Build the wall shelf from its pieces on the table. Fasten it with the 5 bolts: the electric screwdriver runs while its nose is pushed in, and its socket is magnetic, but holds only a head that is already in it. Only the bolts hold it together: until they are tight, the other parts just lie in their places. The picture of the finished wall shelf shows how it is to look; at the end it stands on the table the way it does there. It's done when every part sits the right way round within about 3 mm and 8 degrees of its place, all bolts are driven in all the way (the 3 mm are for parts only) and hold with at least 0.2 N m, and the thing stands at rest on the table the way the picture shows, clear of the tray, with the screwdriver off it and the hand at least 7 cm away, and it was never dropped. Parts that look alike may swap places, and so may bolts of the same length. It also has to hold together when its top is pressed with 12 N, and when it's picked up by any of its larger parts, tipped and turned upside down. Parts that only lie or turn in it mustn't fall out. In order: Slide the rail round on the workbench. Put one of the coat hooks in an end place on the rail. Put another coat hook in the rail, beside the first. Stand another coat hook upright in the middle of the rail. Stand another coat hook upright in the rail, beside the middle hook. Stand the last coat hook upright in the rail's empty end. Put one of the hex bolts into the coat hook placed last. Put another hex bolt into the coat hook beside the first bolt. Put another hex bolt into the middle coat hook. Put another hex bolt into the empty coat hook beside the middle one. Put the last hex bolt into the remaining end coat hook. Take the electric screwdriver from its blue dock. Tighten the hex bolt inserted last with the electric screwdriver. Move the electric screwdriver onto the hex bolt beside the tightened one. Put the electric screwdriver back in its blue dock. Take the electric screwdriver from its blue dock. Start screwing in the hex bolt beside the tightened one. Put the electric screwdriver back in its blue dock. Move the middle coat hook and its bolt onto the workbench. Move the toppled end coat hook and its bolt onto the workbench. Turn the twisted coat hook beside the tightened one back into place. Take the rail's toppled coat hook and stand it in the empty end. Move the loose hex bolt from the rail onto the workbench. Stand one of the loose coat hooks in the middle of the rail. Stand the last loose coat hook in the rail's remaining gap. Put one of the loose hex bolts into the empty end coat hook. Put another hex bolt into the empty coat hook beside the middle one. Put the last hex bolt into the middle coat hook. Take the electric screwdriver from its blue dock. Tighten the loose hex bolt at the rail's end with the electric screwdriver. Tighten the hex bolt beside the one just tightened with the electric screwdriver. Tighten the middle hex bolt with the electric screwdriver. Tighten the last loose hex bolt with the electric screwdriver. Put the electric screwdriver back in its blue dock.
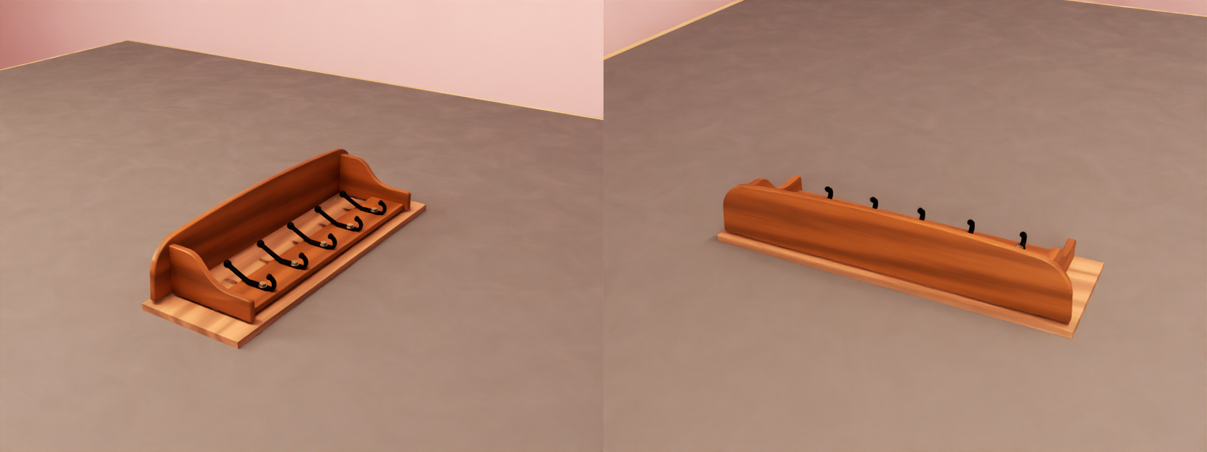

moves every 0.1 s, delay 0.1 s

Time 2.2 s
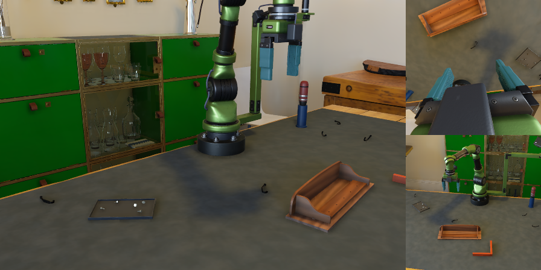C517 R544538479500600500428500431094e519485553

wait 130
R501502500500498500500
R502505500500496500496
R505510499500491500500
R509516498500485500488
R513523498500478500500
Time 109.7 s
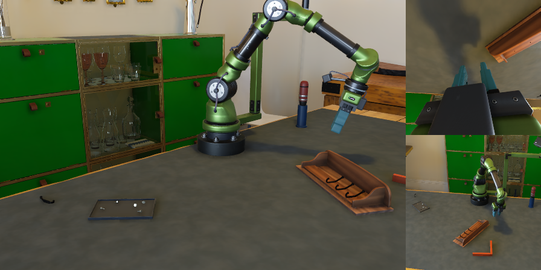C517 R602588542469594511468500405031e554496554

R518500547504515507500
R517500547504515507500
R517500547505515507503
R518500547505515507500
R518500546506515506500
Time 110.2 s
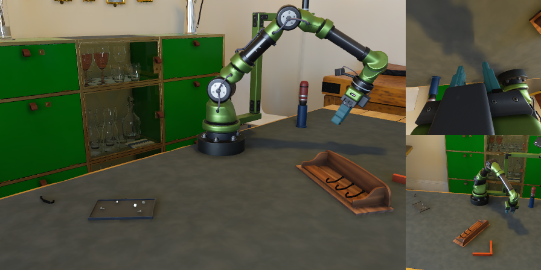C517 R611588569461588528442500418039e564503559

R518500546506515505500
R518501546506515505503
R518502546507515505500
R518503546507515505500
R518503546507515504500
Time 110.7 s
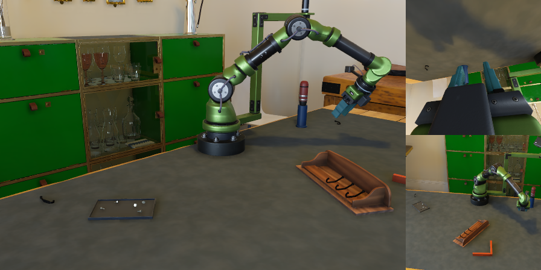C517 R621588595462579548421500438042e572510564

R518503547508515503500
R518504546508515503500
R518505545508515503505
R518507546508515502500
R518509546508515501500
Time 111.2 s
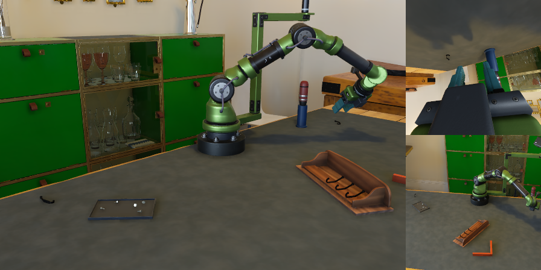C517 R630590621472568568407499462042e577517571

R518511545508515501500
R518514545508515501497
R517517541507514500500
R515519536506513499500
R512520529505511499507
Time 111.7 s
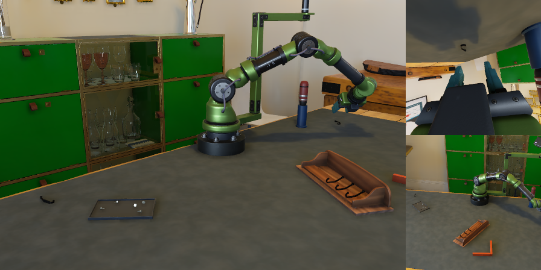C517 R639597646490556582401499489047e581525578

R510520522504508499500
R507517516503506499500
R505514509
R503510504500502500500
R501506501
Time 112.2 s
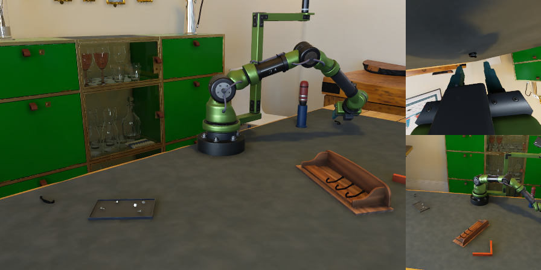C517 R644606658501550587400500502044e584533582

R500504500
hold
hold
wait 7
R500501500500500500481
R499503500
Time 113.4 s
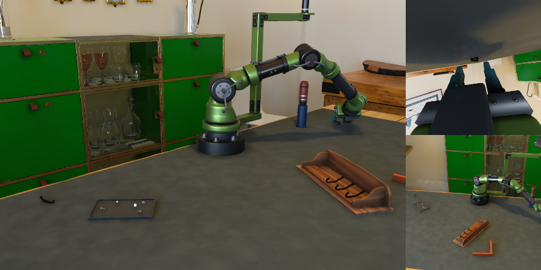C517 R644608658502550587400500503044e585534582

R499504500501501500472
R500504500
R501504500
hold
R500502500500500500484
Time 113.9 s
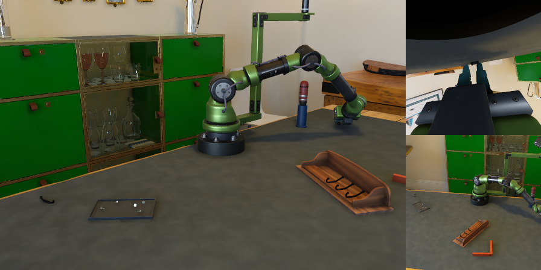C517 R644610658503549587400500504016e585536582

hold
hold
hold
hold
hold
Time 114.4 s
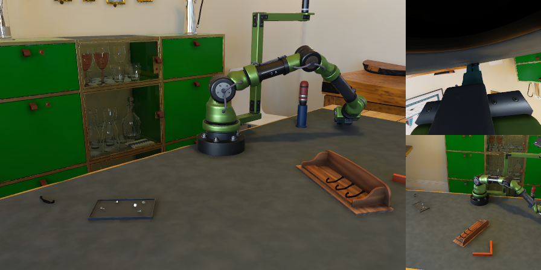C517 R644611659503549587400500504001e585536582

hold
hold
hold
Re501500495
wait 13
R500498500
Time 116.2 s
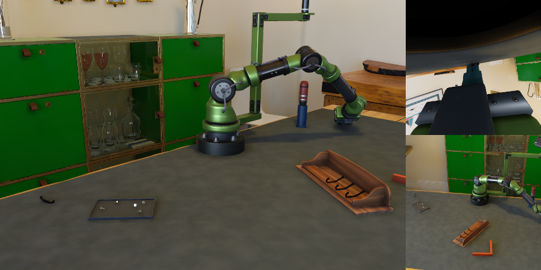C517 R644611658503549587400500504001e586536580

R499496500
R499494497
R498493492
R496492485
R493492478
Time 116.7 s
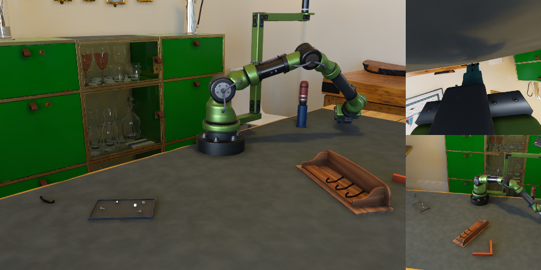C517 R643608656503549587400500504001e585534579

R491492471
R489495464
R486498458
R485499456
R485500455
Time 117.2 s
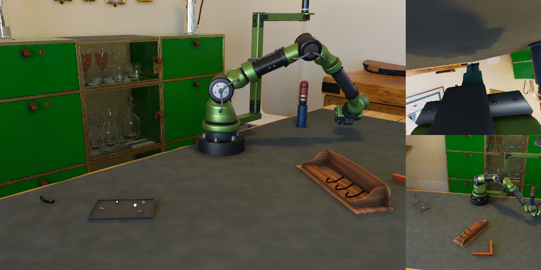C517 R637605636504549587400500504001e582525567

R485501454
R486500454
R486500455
R485501454
R485501454
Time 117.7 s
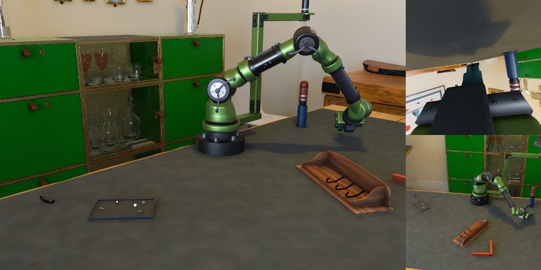C517 R630605613504549587400500504001e576520553

R486500454
R486500455
R487501457
R488503460
R490504466
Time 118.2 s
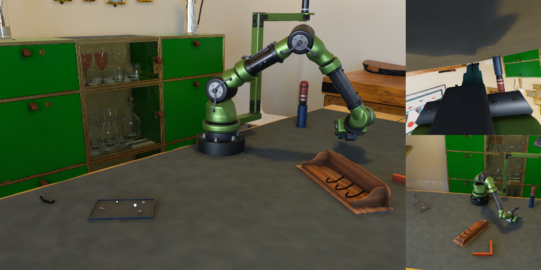C517 R622606586504549587400500504001e570518541

R491506473
R494507482
R496507489
R498506494
R499504498
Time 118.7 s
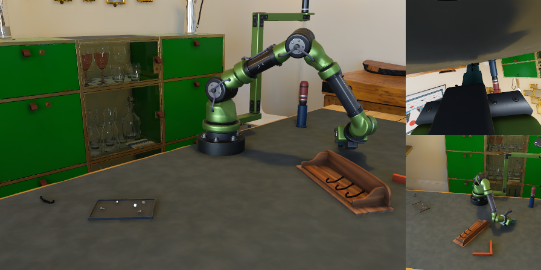C517 R619609574503549587400500504001e568520534

R500502500
R500501500
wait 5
R500501500
R500503500
R500503500500500500529
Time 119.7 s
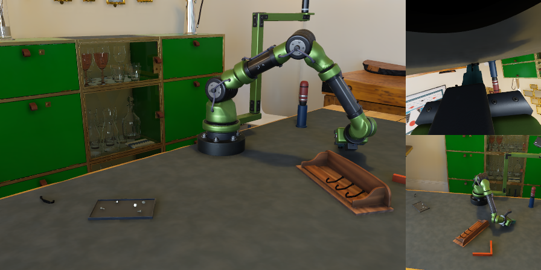C517 R618610574503549587400500504001e568521534

hold
hold
hold
hold
hold
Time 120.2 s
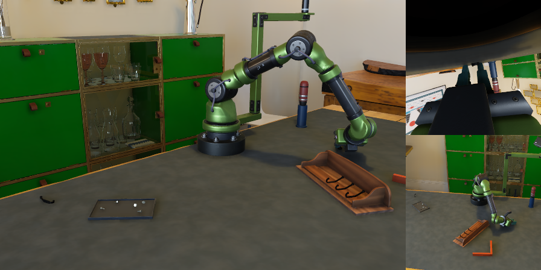C517 R618611574503549587400500504026e568522533

hold
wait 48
R500498500
R500496500
R499494500499499499500
R498491501498498499504
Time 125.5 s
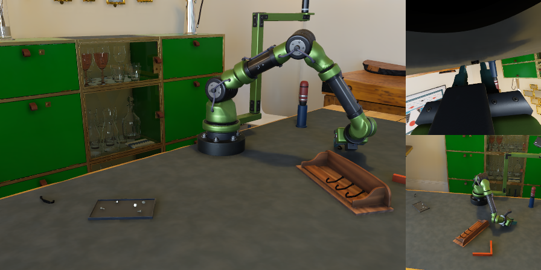C517 R618609574503550587400500504030e568521534

R496489502496495497500
R493489503493491495505
R490491504489486493500
R489493504486481491507
R487496503484476488500
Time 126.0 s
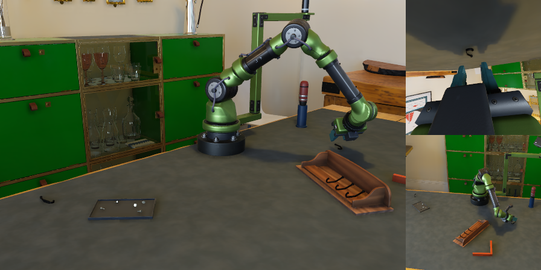C517 R615604575494562579401509485041e565513539

R487500502482473486507
R489502501482471486500
R492502499482470486508
R496502497483470485500
R499502496484470485504
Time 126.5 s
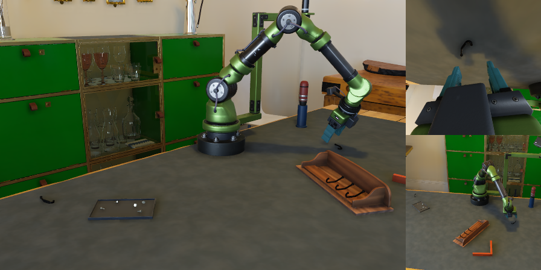C517 R609604576481587545429519432057e562504551

R502502496485469485500
R505503497486468486500
R507504498487470487500
R508505499488474488500
R507507500491479491500
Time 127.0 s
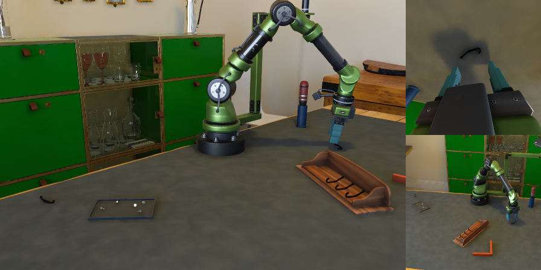C517 R611606574491599511484509402061e558498560

R506508501493483493505
R504509501495489495500
R502508500498494497500
R501506499499497499497
R500505500
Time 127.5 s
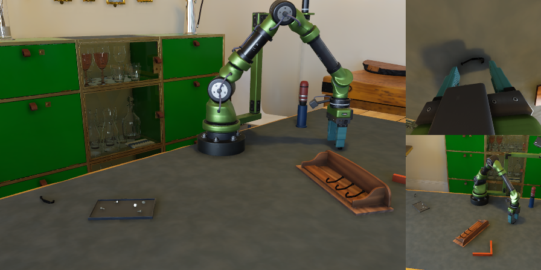C517 R614610574500600500508500400066e559498564

hold
hold
hold
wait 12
R500502500
R500504500
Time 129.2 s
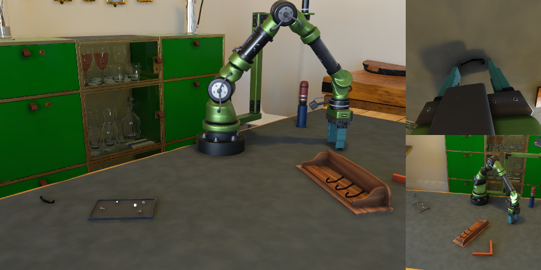C517 R614611574500600500509500400063e560499564

R500505500500501500500
R500505500
R500504500
R500502500500500500486
R500501500
